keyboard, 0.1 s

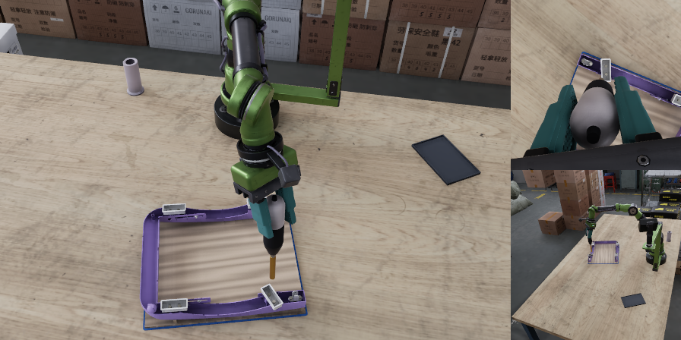R 35 706 578, 19 95 -24, -79 0 -62, 37. Camera 961, 0 71 70, 100 0 0

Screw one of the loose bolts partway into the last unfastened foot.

> f6 s5 e1 x37
